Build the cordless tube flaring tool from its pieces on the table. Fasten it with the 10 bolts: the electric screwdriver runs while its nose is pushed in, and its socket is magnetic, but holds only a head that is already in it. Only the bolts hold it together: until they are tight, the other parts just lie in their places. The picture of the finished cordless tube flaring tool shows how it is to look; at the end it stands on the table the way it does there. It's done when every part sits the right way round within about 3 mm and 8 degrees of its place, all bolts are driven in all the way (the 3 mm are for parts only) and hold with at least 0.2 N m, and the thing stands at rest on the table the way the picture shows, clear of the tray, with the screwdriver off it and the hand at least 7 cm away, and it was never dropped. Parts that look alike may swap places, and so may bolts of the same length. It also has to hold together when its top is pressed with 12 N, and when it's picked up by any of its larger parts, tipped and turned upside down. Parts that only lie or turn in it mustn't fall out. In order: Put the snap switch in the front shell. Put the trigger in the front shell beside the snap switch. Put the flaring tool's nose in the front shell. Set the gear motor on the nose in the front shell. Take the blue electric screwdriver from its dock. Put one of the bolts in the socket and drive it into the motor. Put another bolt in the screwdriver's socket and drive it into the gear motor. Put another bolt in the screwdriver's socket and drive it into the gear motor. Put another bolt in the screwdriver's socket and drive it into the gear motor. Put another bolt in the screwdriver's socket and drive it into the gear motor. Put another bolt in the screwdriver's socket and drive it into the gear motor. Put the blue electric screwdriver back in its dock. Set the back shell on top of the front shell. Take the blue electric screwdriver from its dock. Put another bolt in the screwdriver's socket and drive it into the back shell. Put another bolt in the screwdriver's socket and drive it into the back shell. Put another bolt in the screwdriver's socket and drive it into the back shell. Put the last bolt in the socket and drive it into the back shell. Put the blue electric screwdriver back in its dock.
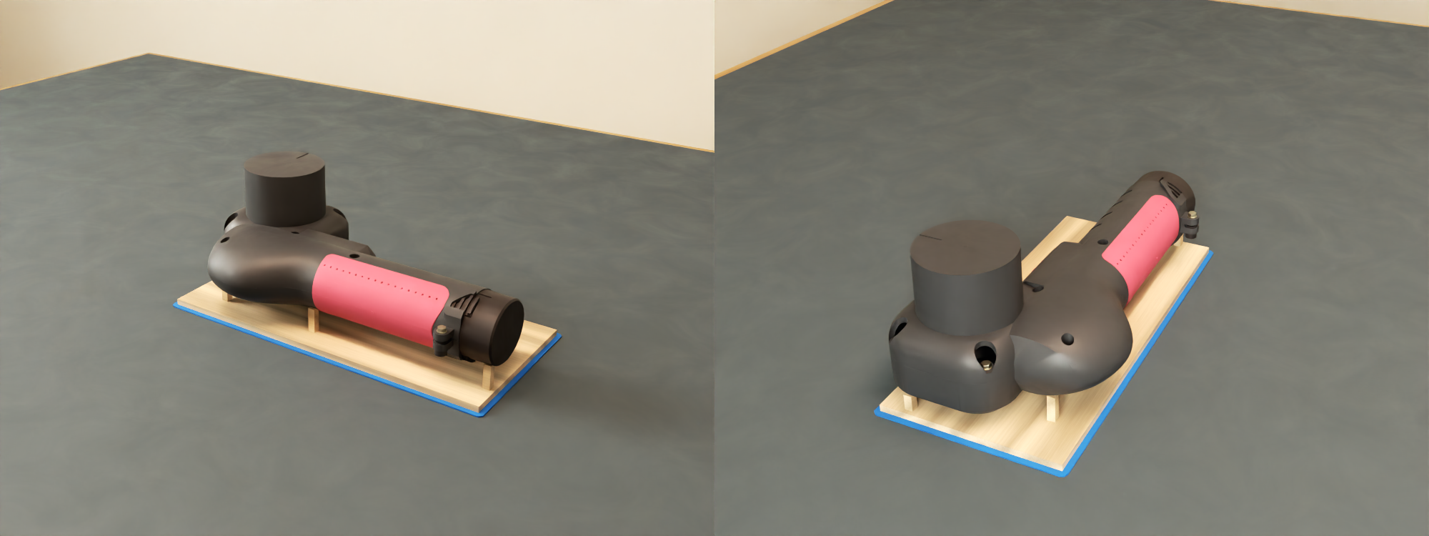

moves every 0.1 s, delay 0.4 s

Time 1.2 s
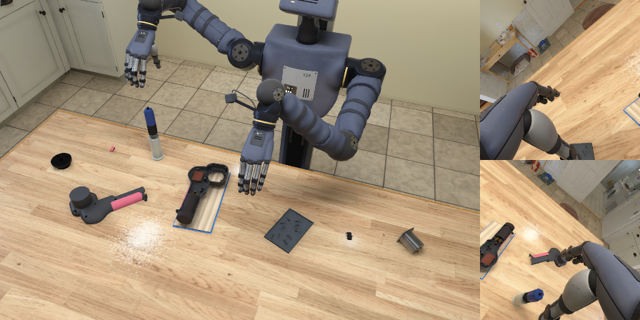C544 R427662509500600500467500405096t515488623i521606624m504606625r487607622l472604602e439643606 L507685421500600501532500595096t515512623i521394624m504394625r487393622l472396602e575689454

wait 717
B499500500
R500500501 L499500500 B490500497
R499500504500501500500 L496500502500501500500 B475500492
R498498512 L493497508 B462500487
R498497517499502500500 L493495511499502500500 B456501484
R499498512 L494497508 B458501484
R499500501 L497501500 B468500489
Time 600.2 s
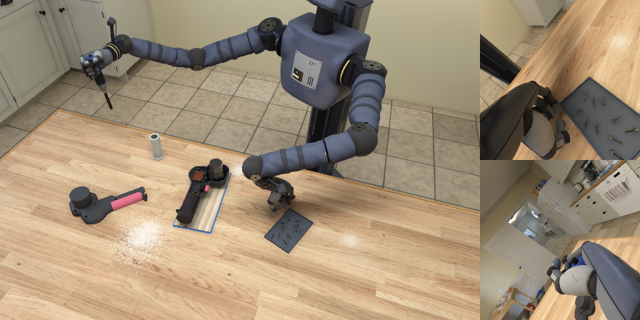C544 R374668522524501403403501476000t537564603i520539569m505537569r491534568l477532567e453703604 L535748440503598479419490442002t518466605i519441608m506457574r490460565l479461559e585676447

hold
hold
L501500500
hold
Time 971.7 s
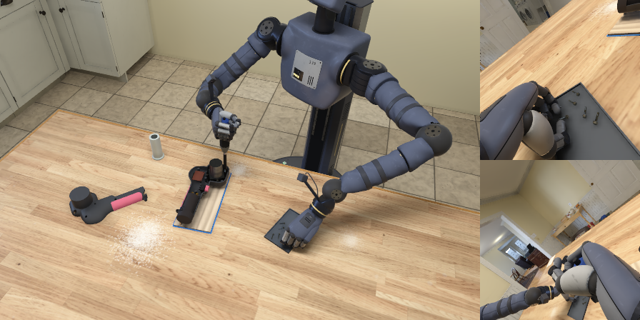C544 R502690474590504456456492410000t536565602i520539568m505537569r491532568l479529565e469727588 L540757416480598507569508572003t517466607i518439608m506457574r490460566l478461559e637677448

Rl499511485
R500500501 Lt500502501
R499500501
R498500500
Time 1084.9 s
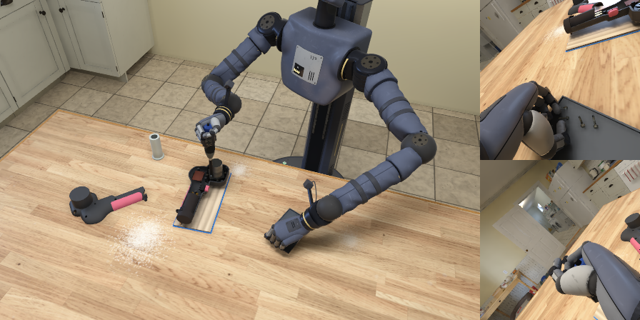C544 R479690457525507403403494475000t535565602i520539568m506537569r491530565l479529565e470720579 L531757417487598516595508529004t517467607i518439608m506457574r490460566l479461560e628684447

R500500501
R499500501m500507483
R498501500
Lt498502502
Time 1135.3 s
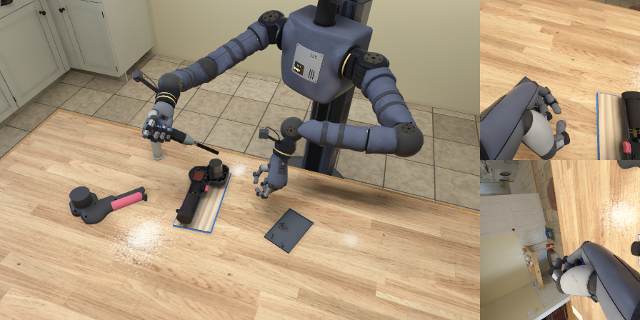C544 R444665437530471409448575459000t535565601i520540567m506537569r491531565l479529564e466690561 L514727439443581512469465588004t517467606i518439608m507456572r490459563l478461559e612673443

Rm499507483 L522528472498475484500
L520523477497477485500
L517521483497481487500
Rm500507483 L513517488498486490500
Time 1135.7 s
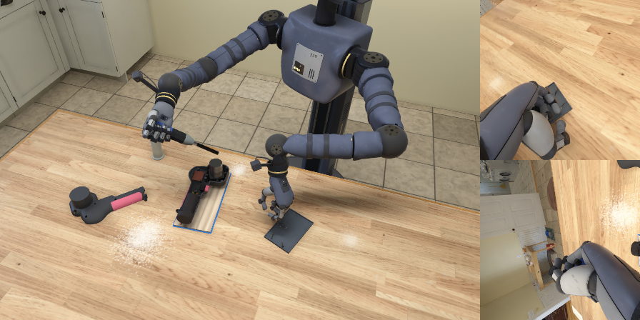C544 R444665437530471409448575459000t535565602i520540567m506537569r491531565l479529564e466691561 L524740424464593495430477567004t517467606i518439608m507456574r490459565l478461559e601675444

L508511491498490493500
L505505494499494496500
hold
hold
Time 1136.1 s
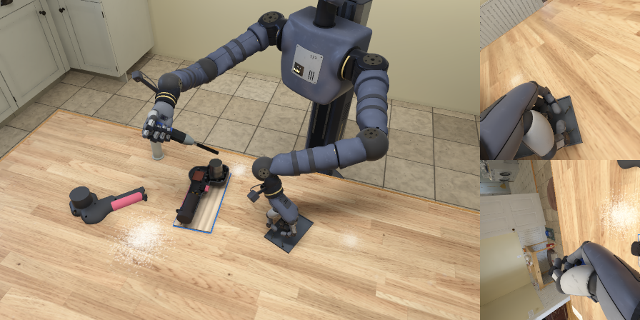C544 R444665437530471409448575459000t535565602i520540567m505537569r491531565l479529564e466691561 L531749416484598485411493546004t517467606i518439608m507456574r490459566l479461559e593679445

hold
hold
Rl500511486
hold
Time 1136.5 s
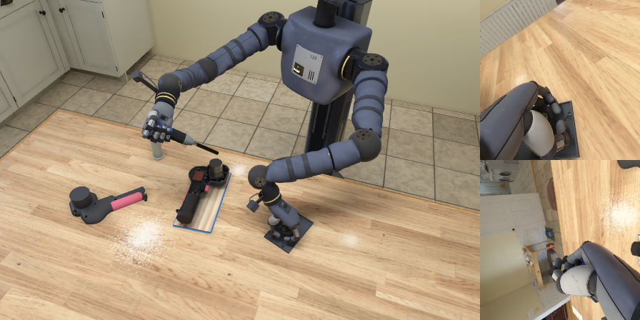C544 R444665437530471409448575459000t535565602i520540567m505537569r491531565l479529564e466691561 L533751413491598483408498539004t517467606i518439608m507456574r490459566l479461559e589681447

hold
hold
hold
Rl500510485
hold
hold
hold
hold
hold
Rl499510485
hold
hold
hold
hold
hold
Rl500510484
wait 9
Rm501507483
hold
hold
Rm500507483
hold
hold
hold
hold
hold
Rr499511490
L501502500500499500500
L502506498
L502509497499499499500
Rl500511485 L501512496499499499500
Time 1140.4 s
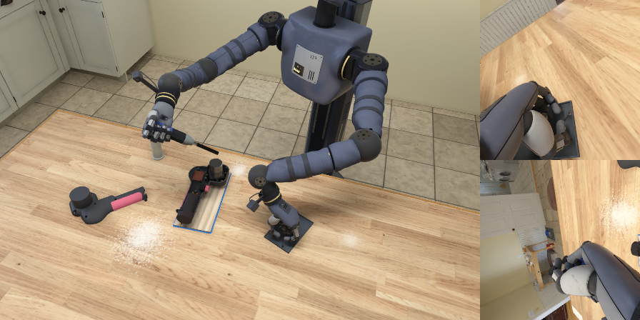C544 R444665437530471409448575459000t535565602i520540567m506537569r491531565l478529564e466691561 L533751413490598483408498539004t517467606i518439608m507456574r490459566l479461559e589681447

L501512497500499500500
L501509499
Rr499512490 L500505500
Rm499507483
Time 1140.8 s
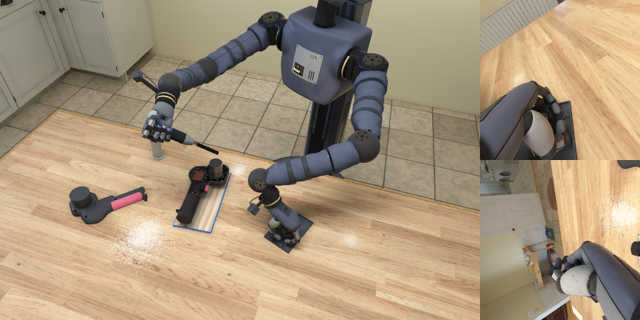C544 R444665437530471409448575459000t535565602i520540567m506537569r491530565l479529564e466691561 L534755412492598482407499538004t517467606i518439608m507456574r490459566l479461559e588683447

Li499500501
hold
Lt500500501
Rm500507483
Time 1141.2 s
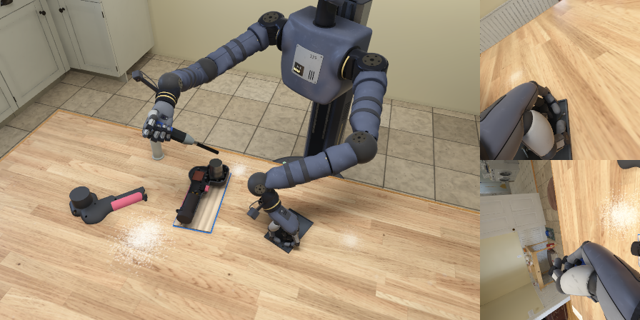C544 R444664437530471409448575459000t535565602i520540567m506537569r491530565l479529564e466691561 L534757412492598482407499537003t518467606i519440607m507456574r490459566l479461559e587685448

Li499498501
hold
Lt500498501i500502501
Lt500496501i500504501
hold
Lt500497500i501505500
Li501505500
Lt500499500
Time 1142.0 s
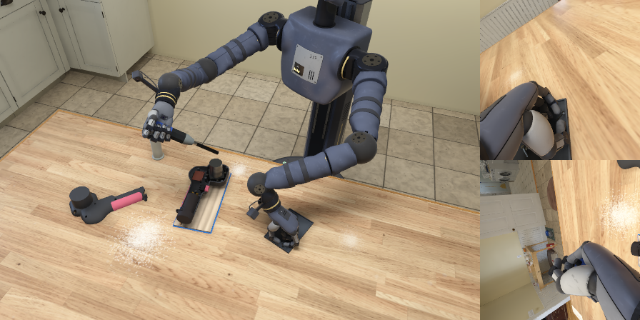C544 R444665437530471409448575459000t535565602i520540567m505537569r491530565l479529564e466691561 L534757412492598482407499537002t517466606i518440607m507456574r490459566l479461559e587684448

Lt500499500i500503500
Lt500501500i500501500
Rr499512491 Lt500498499i500503499m500500498r500500499l500500499
Lt500497499m500500497r500500498
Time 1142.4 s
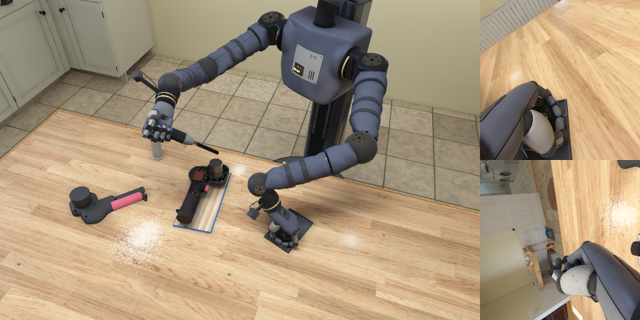C544 R444665437530471409448575459000t535565602i520540567m505537569r491530565l479529564e466691561 L534757412492598482407499537000t518462606i519446607m507456574r490459566l479461559e587684448

Lr500500497l500499498
L500498501i501503499m500500497
L500494502r500500498l501499498
L500489502t501497499i501504498
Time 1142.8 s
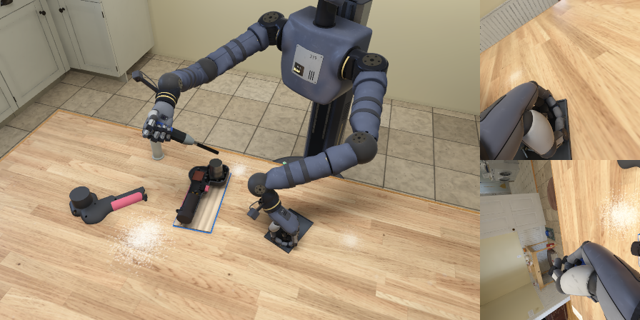C544 R444665437530471409448575459000t535565602i520540567m505537569r491531565l479529564e466691561 L534757412492598482407499537000t518462605i519448607m507456573r490459566l478461559e587684448

L500486502t501496498
L500488500t501495498i501505497m500500499r500500499l500500499
Rr498511490 L500490499t501494497
Li501506496m500500498r499499498l500500499
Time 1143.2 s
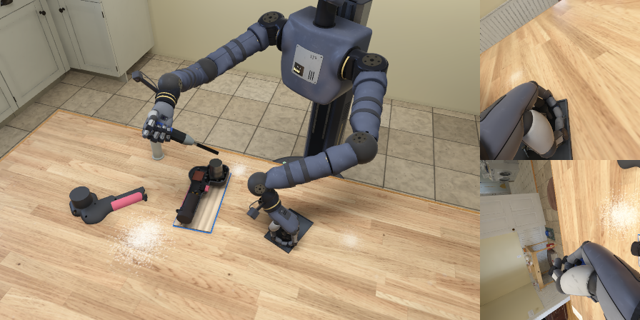C544 R443665437530471409448575459000t535565602i520540567m505537569r491531565l479529564e466691561 L534756412492598483407499537000t517461606i520448608m507456570r490459563l479460557e588683447

L500498500t501493496i500507495l500500499
Lt501492496
Li499508495m500500499r500500499l500500499
Rl499510485 Lt501491495m500500498r500500499
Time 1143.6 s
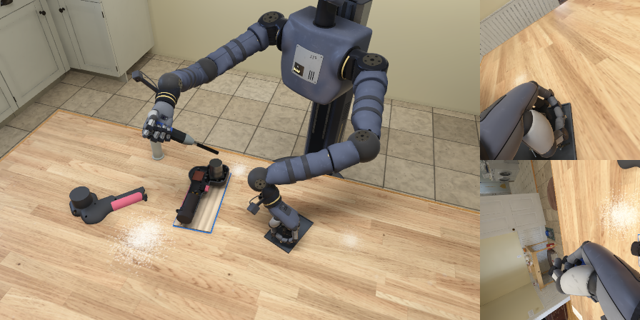C544 R444665437530471409448575459000t535565602i520540567m505537569r491531565l479529564e466691561 L534751412492598483407499537000t518461606i521449608m507456569r490459562l479460555e588682447

Li500509494r500499498l500499499
Lt502490494i500510493l500499499
Lt502489494m500499499
Li502511493r500500499l501500499
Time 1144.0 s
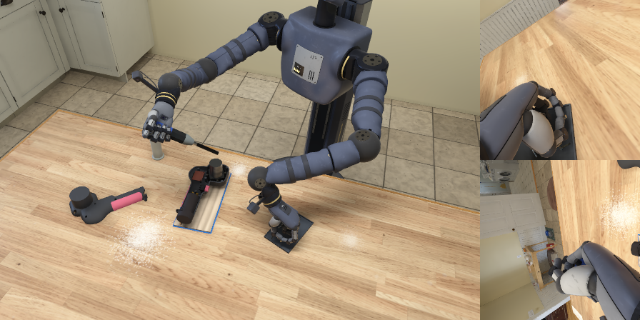C544 R444665437530471409448575459000t535565602i520540567m505537569r491530565l479529564e466691561 L534751412492598483407499537000t518461606i521449608m507456568r490459560l478460555e588682447

Rm501507483 L500499501t502488493i502511492m500499499r500500499
L498496506500503502500i502512492m500500499r500500498l500500499
Rr499512491 L494491511500508505500t503487492i503512491m500500498l500500499
Rm500507483 L491485517499513508500i503513491r500499499e518488494
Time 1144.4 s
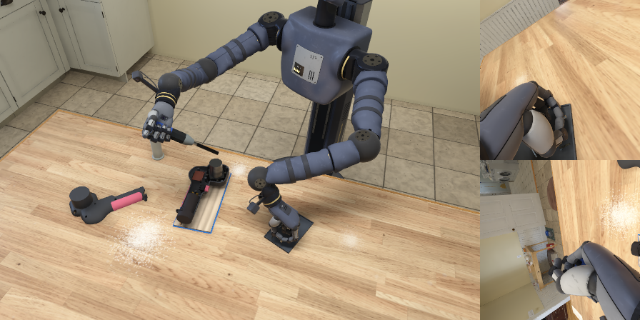C544 R444665437530471409448575459000t535565602i520540567m505537569r491530565l478529564e466691561 L534751412492598483407499537000t517461606i520449608m507456566r490458559l478459553e588682447

Rl500511485 L488480524499518511500r500499499l500499499
L485476530500523513500
L482472533500526515500
L482472534500526516500
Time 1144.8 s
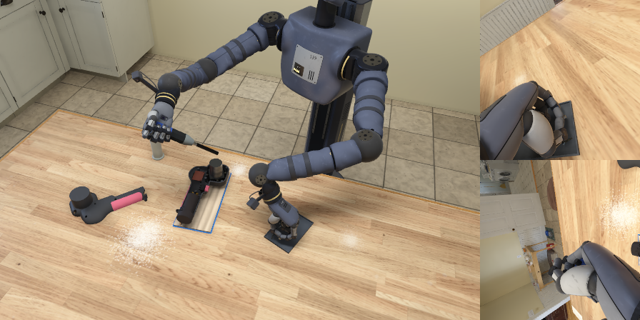C544 R443665437530471409448575459000t535565602i520540567m506537569r491531565l478529564e466691560 L531748415485597483411494545000t517461606i519449608m507455564r490458557l478459552e593679445

L483473534500527516500e527491499
L482473535499527516500
L482473535499527516500
L483477534500526515500
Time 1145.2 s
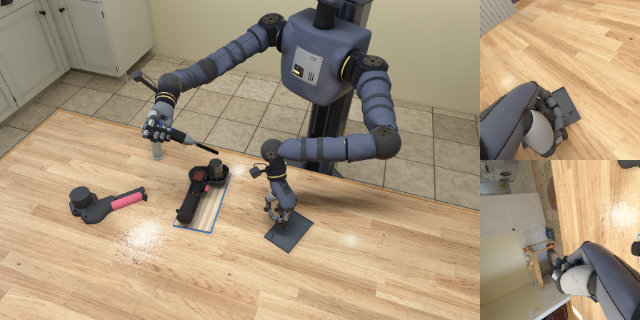C544 R444664437530471409448575459000t535565602i520540567m506537569r491531565l479529564e466691560 L523737429461592492435479573000t517461606i519449608m507455563r490457556l478458551e605675443

Rr499512490 L484477531500524514500
L486481526500520512500m500500499
L488483520500517510500e510497501
L492487514500512508500
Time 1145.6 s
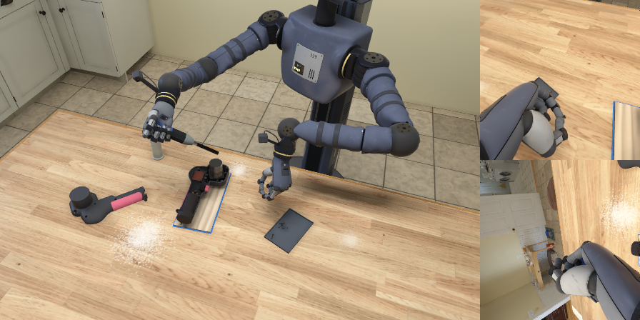C544 R444665437530471409448575459000t535565602i520540567m506537569r491531565l479529564e466690561 L515726443443581508470470591000t517461606i519449608m507455563r490457556l478458551e613673443

L495491509500507505500
L498496504500504503500
hold
Rm499507483 L501500500
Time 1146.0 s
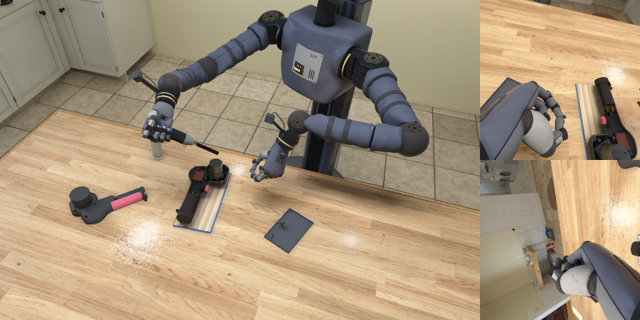C544 R444665437530471409448575459000t535565602i520540567m506537569r491531565l479529564e466690561 L509717455434570527506468595000t517461606i519449608m507455563r490457556l478458551e619672444

hold
hold
Rm500507483
hold
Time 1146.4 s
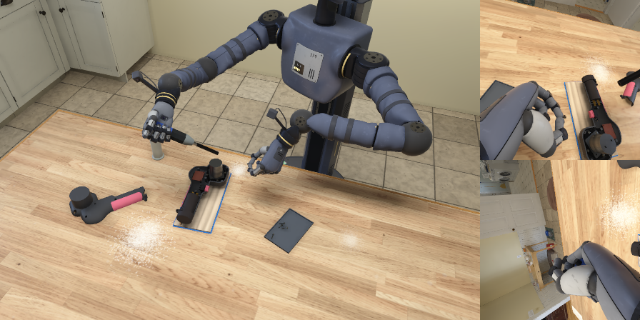C544 R444665437530471409448575459000t535565602i520540567m506537569r491531565l479529564e466690561 L507715457433567532514469594000t517461606i519449608m507455562r490457556l478458551e620672444

hold
Ri500506485
hold
Rr499511490
hold
hold
Rt499503498 Li503513490
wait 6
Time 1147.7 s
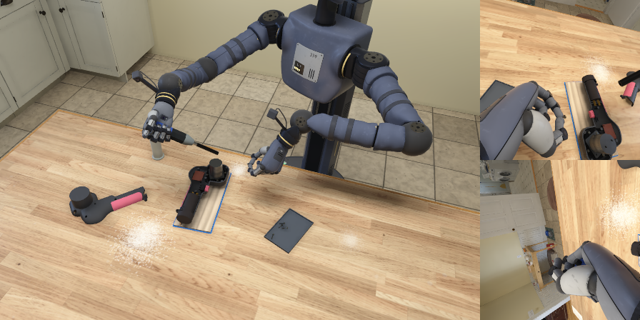C544 R444665437530471409448575459000t535565602i520540567m505537569r491530565l479529564e466690561 L507715457433567532514469594000t517461606i519449608m507455562r490457556l478458551e620672444

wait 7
Ri499506486
hold
Rt498503499
hold
hold
hold
Rr498512491
hold
hold
Rt499504497
Ri500505485
Rm501507483
hold
hold
Rm500507483r499511490
hold
R502499501500500499500
R507500502498498499500
R514502504495496500500
R524503506492493501500
R531505507489491501500t499503498
R534506507488491501500
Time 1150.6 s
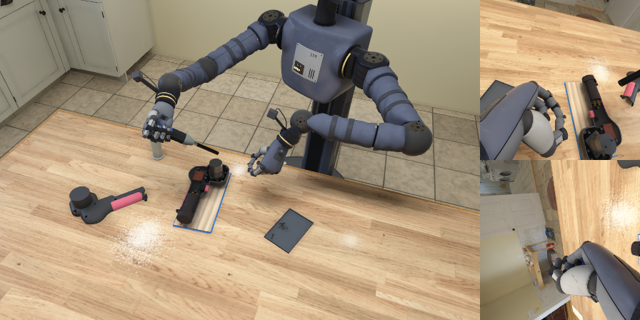C544 R444665437530471409448575459000t535565602i520539567m506537569r491530565l479529565e466690561 L507715457433567532514469594000t517461606i519449608m507455562r490457556l478458551e620672444

R533507507489491501500
R527507505492493500500r499512490
R521508503495496500500
R515507502
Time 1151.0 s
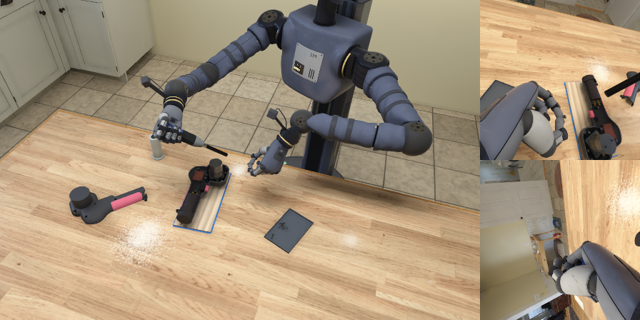C544 R456667440540459418453567443000t535565602i520539567m506537569r491530565l479529564e468702565 L507715457433567532514469594000t517461606i519449608m507455562r490457556l478458551e620672444

R510505501i500506486
R505502501
hold
hold
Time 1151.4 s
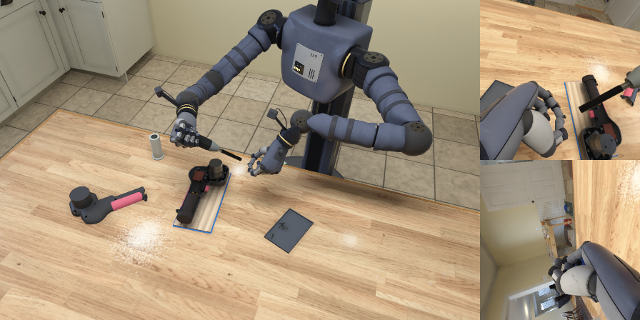C544 R467670442547450427457560432000t535565602i520539567m506537569r491530565l479529564e472710566 L507715457433567532514469594000t517461606i519449608m507455562r490457556l478458551e620672444

hold
hold
Rm499507483
hold
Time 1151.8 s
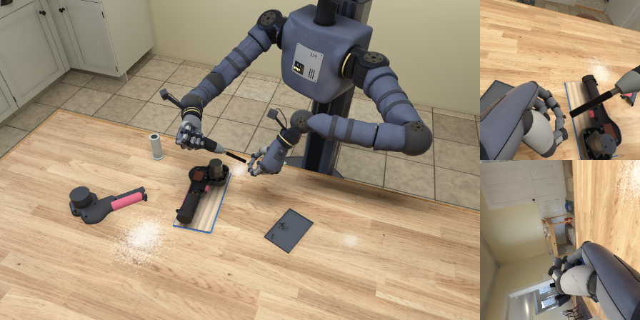C544 R469671442547450427457560432000t535565602i520540567m506537569r491531565l479529564e472710567 L507715457433567532514469594000t517461606i519449608m507455562r490457556l478458551e620672444

hold
hold
Rm500507483
hold
Lt504487493
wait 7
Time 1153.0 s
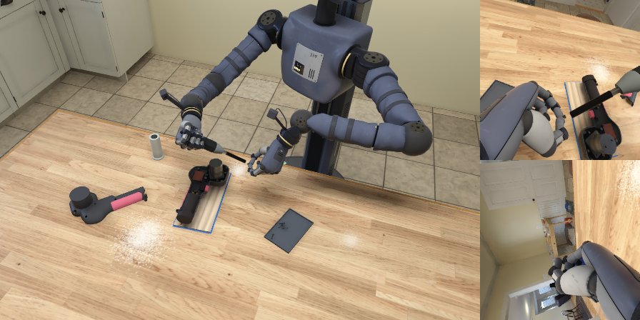C544 R468671442547450427457560432000t535565602i520540567m505537569r491531565l479529564e472710567 L507715457433567532514469594000t518461606i519449608m507455562r490457556l478458551e620672444

Rr499512491
hold
hold
hold
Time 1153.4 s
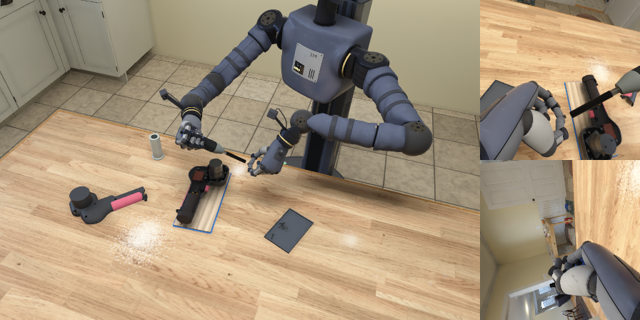C544 R469671442547450427457560432000t535565602i520540567m505537569r491531565l479529564e472710567 L507715457433567532514469594000t518461606i519449608m507455562r490457556l478458551e620672444

Lt502487493
Rl499510485
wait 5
Rr499511490
Rl500511485
hold
L500499501
L499497501
L498496502
L497496502
Rm501507483 L496496501
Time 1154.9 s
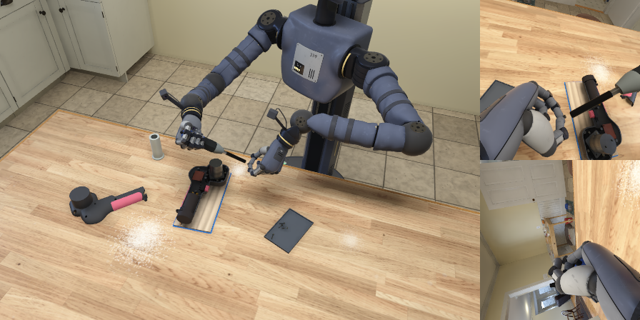C544 R469671442547450427457560432000t535565602i520540567m505537569r491530565l478529564e472710567 L507715457433567532514469594000t518460606i519449608m507455562r490457556l478458551e620672444

L497497499
L498498499
L498498500
Rt498502499m500507483 L498497500500499500500
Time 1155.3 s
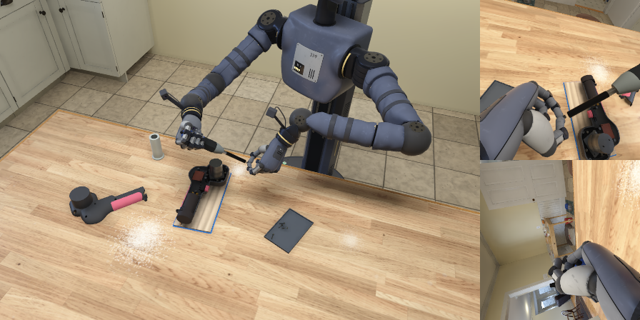C544 R469671442547450427457560432000t535565602i520540567m505537569r491530565l479529564e472710567 L506714458433567532514469594000t518460606i519449608m507455562r490457556l478458551e619672444

Rr498512490 L499497500497498499500i503514489
L500497501496497500500
L500499501501501500500
L499500500507506501500
